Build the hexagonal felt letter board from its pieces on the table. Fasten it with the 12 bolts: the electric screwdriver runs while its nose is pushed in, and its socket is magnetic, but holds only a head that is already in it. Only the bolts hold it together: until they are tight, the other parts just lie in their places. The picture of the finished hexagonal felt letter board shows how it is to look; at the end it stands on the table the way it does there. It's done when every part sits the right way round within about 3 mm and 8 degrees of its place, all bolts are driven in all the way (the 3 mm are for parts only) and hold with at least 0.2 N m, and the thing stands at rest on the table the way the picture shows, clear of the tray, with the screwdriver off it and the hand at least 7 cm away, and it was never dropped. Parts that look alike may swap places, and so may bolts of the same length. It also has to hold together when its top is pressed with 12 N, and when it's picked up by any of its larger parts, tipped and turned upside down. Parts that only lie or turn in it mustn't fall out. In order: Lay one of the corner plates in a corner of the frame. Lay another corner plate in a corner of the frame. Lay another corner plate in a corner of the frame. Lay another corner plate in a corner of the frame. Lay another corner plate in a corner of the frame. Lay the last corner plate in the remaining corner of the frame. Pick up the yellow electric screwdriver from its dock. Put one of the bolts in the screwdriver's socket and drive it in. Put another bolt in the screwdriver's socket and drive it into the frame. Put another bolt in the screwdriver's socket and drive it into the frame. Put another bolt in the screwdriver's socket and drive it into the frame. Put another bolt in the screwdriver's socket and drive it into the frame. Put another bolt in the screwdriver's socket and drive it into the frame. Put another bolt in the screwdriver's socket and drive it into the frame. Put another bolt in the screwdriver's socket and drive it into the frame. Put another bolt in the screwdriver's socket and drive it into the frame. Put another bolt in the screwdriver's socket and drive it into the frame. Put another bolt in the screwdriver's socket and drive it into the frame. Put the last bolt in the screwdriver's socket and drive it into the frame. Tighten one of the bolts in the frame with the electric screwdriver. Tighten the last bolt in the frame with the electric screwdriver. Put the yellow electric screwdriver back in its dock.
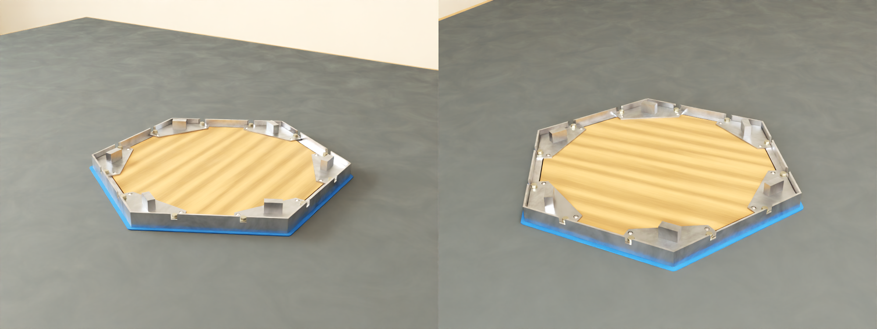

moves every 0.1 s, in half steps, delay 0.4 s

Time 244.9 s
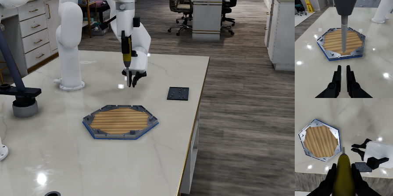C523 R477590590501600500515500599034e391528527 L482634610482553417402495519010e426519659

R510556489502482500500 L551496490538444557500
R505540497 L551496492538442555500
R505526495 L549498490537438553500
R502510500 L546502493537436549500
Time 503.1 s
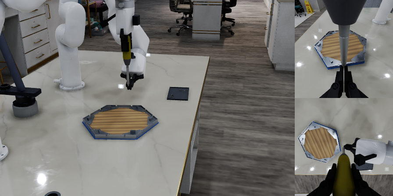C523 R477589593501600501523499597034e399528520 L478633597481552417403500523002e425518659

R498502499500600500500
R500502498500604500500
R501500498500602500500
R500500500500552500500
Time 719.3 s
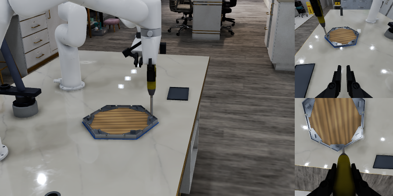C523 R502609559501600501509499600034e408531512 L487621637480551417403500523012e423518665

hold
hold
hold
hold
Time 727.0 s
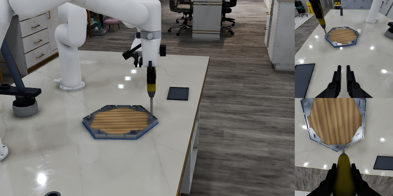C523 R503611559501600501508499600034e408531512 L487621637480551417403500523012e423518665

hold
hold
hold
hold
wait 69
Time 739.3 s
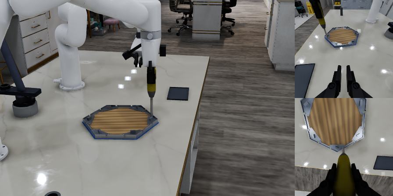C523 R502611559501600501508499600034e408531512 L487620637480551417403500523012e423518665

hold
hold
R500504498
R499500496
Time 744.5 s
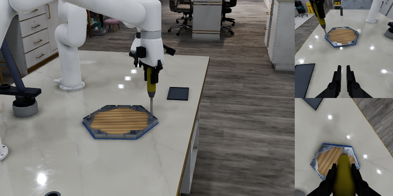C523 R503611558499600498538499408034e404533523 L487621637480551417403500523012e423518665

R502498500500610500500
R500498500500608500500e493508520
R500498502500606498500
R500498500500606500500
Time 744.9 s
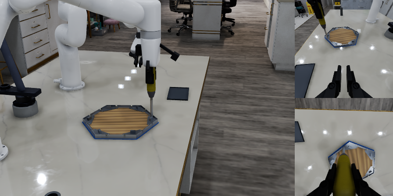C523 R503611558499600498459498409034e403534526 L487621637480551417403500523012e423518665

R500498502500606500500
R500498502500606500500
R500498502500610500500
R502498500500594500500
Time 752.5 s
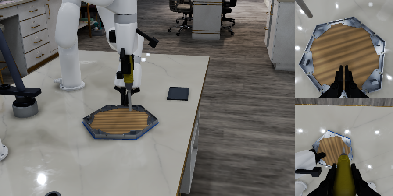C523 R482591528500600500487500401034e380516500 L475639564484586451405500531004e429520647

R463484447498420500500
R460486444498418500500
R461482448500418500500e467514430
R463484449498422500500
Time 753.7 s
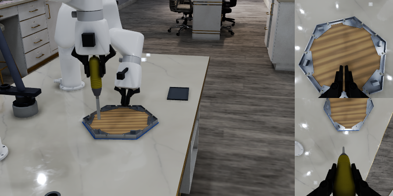C523 R459583497502600499600498499034e358523459 L475639564484586451405500530004e430520647

hold
hold
hold
hold
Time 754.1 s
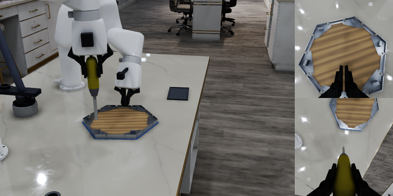C523 R458583496502600499600498505034e358523458 L475639564484586451405500530004e430520647

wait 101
L502500500500504500500
L503500497502510500500
L504498493503520497500
L505498488505530497500
L513498487507540496500
L515498484507548496500
L517498484505552497500
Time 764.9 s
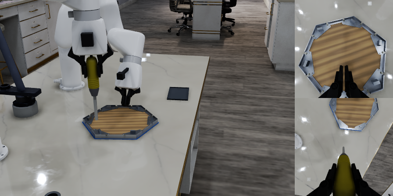C523 R458583496502600499600498505034e358523458 L476640564483586452406500534004e431521647

L515500486504552499500
L515500486500552502500
L515498484499550504500
L513500487499548506500
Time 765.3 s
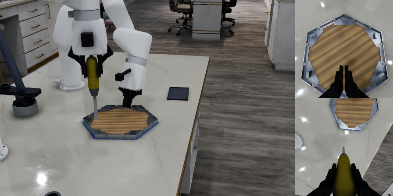C523 R458583496502600499600498505034e358523458 L478639561473588462419501559004e437524646

L513500487499544506500
L511500487498536507500
L509498487497530505500
L506498490497522505500
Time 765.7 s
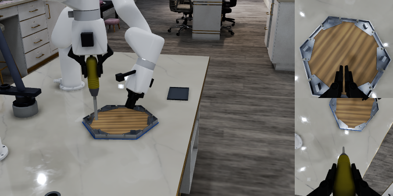C523 R458583496502600499600498505034e358523458 L482639558459588477451500587004e450533642

L501498494499512502500
L502500500500506502500
hold
L500500500500500500500
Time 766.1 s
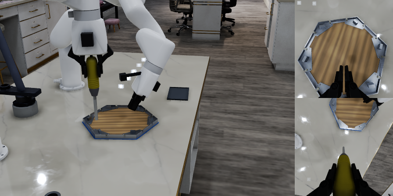C523 R458583496502600499600498505034e358523458 L484639556451586486473500596004e455539640

hold
hold
hold
hold
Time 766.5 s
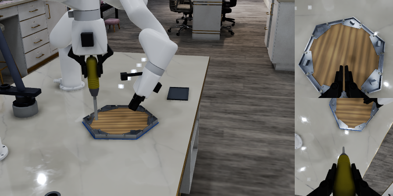C523 R458583496502600499600498505034e358523458 L484639555449585489479500598004e457541638

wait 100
L498500500500498500500
L497498503500492500500
L494498508501482498500
L495500512501468498500
L492502516500460498500
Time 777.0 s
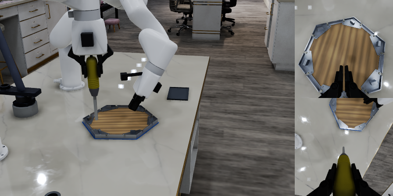C523 R458583496502600499600498505034e358523458 L484639555450586489479500598004e457541638

L491502521498454499500
L490500519498456500500
L491500514499464502500
L497500511499474502500
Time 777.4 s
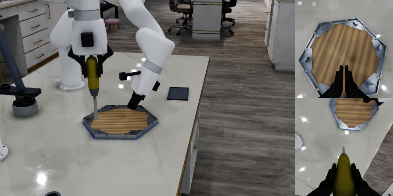C523 R458583496502600499600498505034e358523458 L483639556452586483466499594004e454537641

L498500507498484500500
L497500503500492500500
L498500500500496500500
L500500500
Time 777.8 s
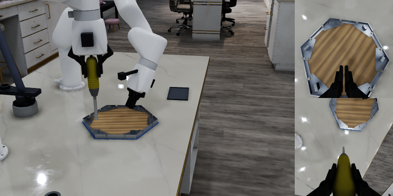C523 R458583496502600499600498505034e358523458 L481639560459586469439500579004e447530646

hold
hold
hold
hold
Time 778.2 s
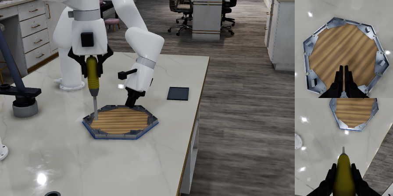C523 R458583496502600499600498505034e358523458 L481639561462586465433500574004e445528647

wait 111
R505500505500496500500 L501494506
R511502512500490500500 L502484516
R525510527500478500500 L506468534
R539518540500464500500 L510452551
R551526556500452500500 L515438569498496500500
R563528563500446500500e567480554 L513434579494492501500
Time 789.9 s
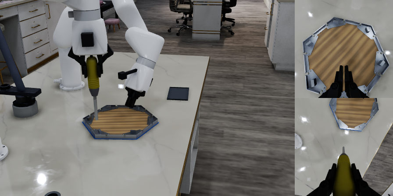C523 R459583496502600499600498506034e358523458 L481639561462586465433500574004e445528647

R568532570500442500500 L508458593489482505500
R569532574500442500500 L504490602482470509500
R566528566501448498500e553490598 L501514598476464512500
R559518556501454494500e557508530 L504520583476466510500
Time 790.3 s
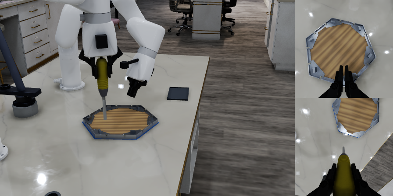C523 R468588506501600500594499535034e371519467 L483627573463585463431501573004e431520651

R555518540501460496500 L499522570478470511500
R554526555500454498500 L500524576477468514500
R558532568500448498500 L498526583473468517500
R559534572500446500500e599554494 L495524580474470519500
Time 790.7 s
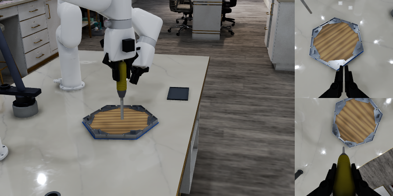C523 R479594519499600500575500566034e380516484 L484625591468579448419506558004e421517652

R557536564500450500500 L496520569475474516500
R545534551500460498500 L497514546482484512500
R533536535500472498500 L497508532490490509500
R521530518500484500500 L497502515
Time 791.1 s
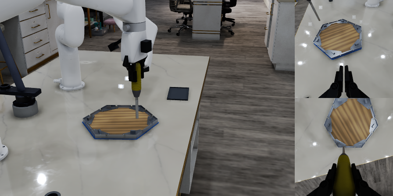C523 R491599530501600501549499587034e399524477 L484630607475565428407506537004e422517657

R505522505
R502510500 L500500500498500500500
hold
L500500502500500500500
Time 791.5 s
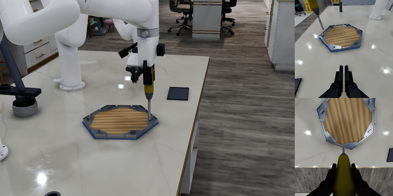C523 R501607541501600501521499598034e414535479 L483633618481553417403501523004e426519665

R500496500 L502500500
hold
hold
R500498500
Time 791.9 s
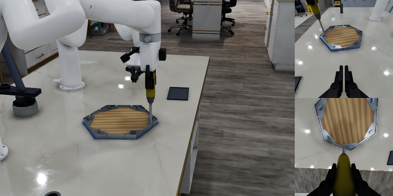C523 R502610542501600501518499598034e416536479 L483633619481551416403500522004e427520666

hold
hold
hold
hold
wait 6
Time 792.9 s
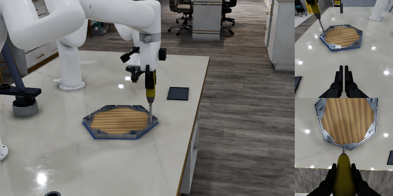C523 R502610542501600501519499598034e416536479 L483633619481552417403500523004e427520666

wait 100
R500500500
R500502502
R502504501
R502504501500502500500
R502502500500530500500
R500502500500564498500e489486515
R500502500500582498500
R500502500500584498500e495494505
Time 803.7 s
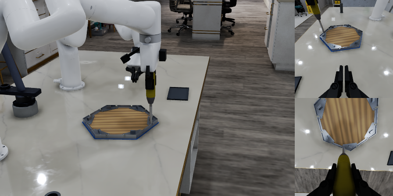C523 R502611542500600501519499598034e417537479 L483633619481552417403500523004e427520666

R500502498500584500500
R500502500500584500500e501502496
R500502500500586500500
R500498502500580500500e503504497
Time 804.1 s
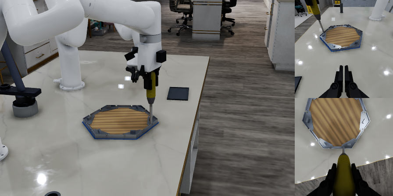C523 R502611542501600500567500574034e415535481 L483633619481552417403500523004e427520666

R500498502500536498500
R500498502500490500500
R500498500502480500500
R500496500
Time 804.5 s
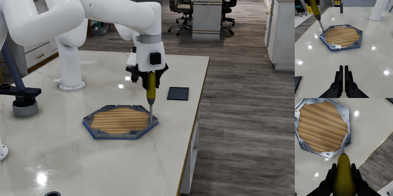C523 R503611542501600499598500522034e416535481 L483633619481552417403500523004e427520666

hold
hold
hold
hold
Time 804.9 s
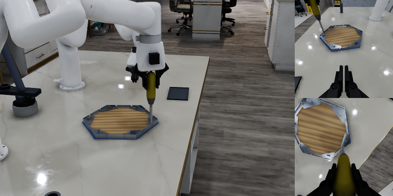C523 R502611542501600499596500527034e416536480 L483633619481552417403500523004e427520666

hold
hold
hold
hold
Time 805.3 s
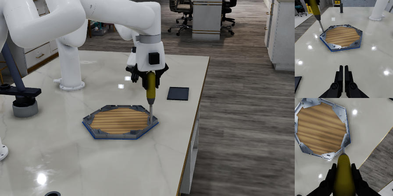C523 R502611542501600499596499528034e416536480 L483633619481552417403500523004e427520666

hold
hold
hold
hold
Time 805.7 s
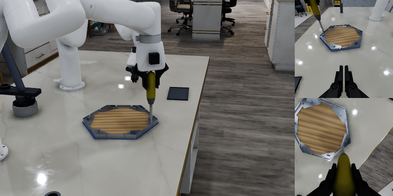C523 R502611542501600499596500528034e416536480 L483633619481552417403500523004e427520666

hold
hold
hold
hold
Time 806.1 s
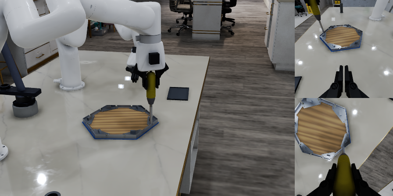C523 R502611542501600499596500528034e416536480 L483633619481552417403500523004e427520666

hold
hold
hold
hold
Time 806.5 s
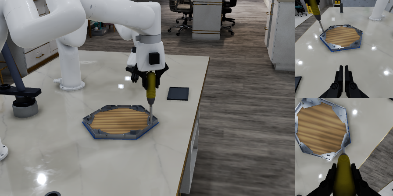C523 R502611542501600499596500528034e416536480 L483633619481552417403500523004e427520666

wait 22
R500502502
R499506502
R498510500
R498514499
R500512498502500501500
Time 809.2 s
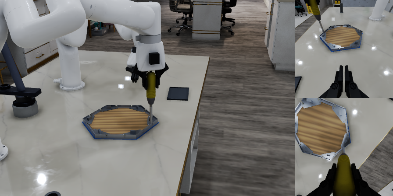C523 R502611542501600499596500528034e416536480 L483633619481552417403500523004e427520666

hold
R498506499
R498504499502500500500
R498500499
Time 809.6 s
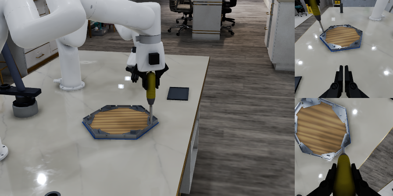C523 R502612542501600498596500528034e417536481 L483633619481552417403500523004e427520666

R498500500502500500500
hold
hold
hold
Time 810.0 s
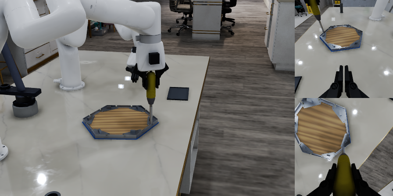C523 R502611542501600498596500528034e416536480 L483633619481552417403500523004e427520666

hold
hold
hold
hold
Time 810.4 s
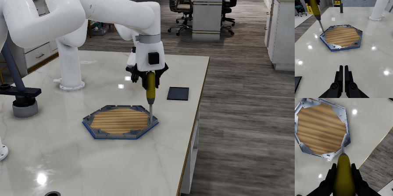C523 R502611542501600498596499528034e416536480 L483633619481552417403500523004e427520666

hold
hold
hold
hold
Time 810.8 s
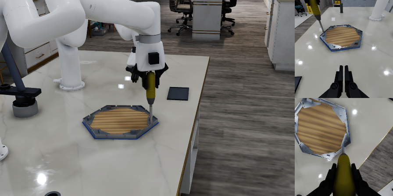C523 R502611542501600499596499528034e416536480 L483633619481552417403500523004e427520666

hold
hold
hold
hold
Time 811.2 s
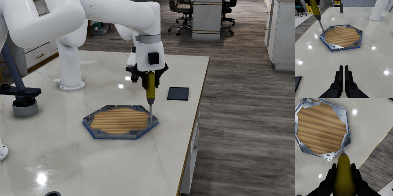C523 R502611542501600499596499528034e416536480 L483633619481552417403500523004e427520666

hold
hold
hold
hold
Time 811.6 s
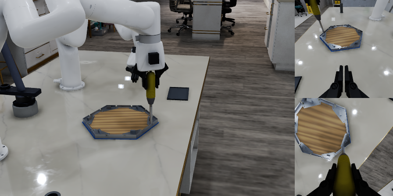C523 R502611542501600499596499528034e416536480 L483633619481552417403500523004e427520666

hold
hold
hold
hold
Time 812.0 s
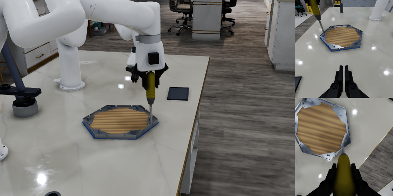C523 R502611542501600499596499528034e416536480 L483633619481552417403500523004e427520666

hold
hold
hold
hold
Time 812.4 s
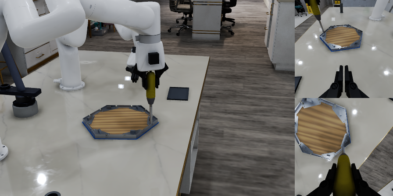C523 R502611542501600499596499528034e416536480 L483633619481552417403500523004e427520666

hold
hold
hold
hold
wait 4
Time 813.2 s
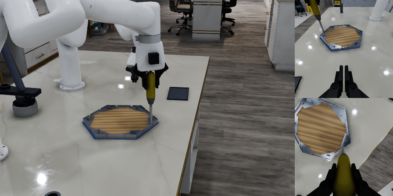C523 R502611542501600499596499528034e416536480 L483633619481552417403500523004e427520666

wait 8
R500500500502528500500
R498498500502572500500
R499498502500600500500e498496507
R499498502500610500500e503502503
R500498502500612500500
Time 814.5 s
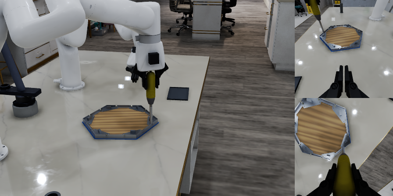C523 R502611542501600499597499525034e416536480 L483633619481552417403500523004e427520666

R500498500502612501500e503504497
R500496502502612500500
R500496502502610500500e503504495
R499496502500612500500
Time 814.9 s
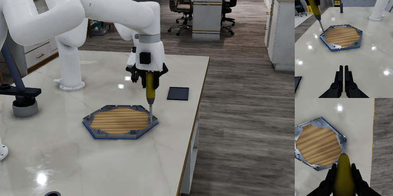C523 R502611542501600497589498454034e415535482 L483633619481552417403500523004e427520666

R500496502502610500500e501502498
R500496502502612500500e503504495
R500496500502610501500
R500496500502608500500e500500498
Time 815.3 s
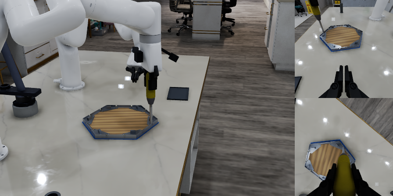C523 R502611542499600497516498401034e416535482 L483633619481552417403500523004e427520666

R499496502500612500500
R501496504500612500500e501502498
R502496501500612500500
R502496501502612500500e501502496
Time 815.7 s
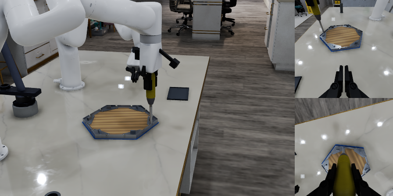C523 R502611541498600499447498415034e416535482 L483633619481552417403500523004e427520666

R500496502502612500500
R500496502502612500500
R500496502502612500500
R500498502502582500500
